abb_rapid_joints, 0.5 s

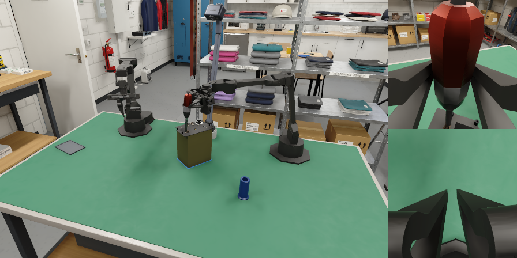R joints 24 -20 109 0 76 -1, 340 -343 999, 24 11 -97, 43 -90 1, 9. L joints 78 12 85 -79 52 -89, 331 -24 1082, 88 -41 -23, -41 -91 3, 33. Camera 1341 318 1507, -85 -26 -45, -29 96 0
T_ROB_R: MoveAbsJ [24.3,-19.7,108.8,0.0,76.0,-1.5], vmax, fine, tool0;
T_ROB_R: g_MoveTo 9.4;
T_ROB_L: MoveAbsJ [77.6,12.5,85.0,-79.0,52.2,-88.9], vmax, fine, tool0;
T_ROB_L: g_MoveTo 32.7;

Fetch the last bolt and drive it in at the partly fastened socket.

T_ROB_L: MoveAbsJ [77.5,12.5,85.0,-78.9,52.2,-88.8], vmax, fine, tool0;
T_ROB_L: g_MoveTo 22.4;
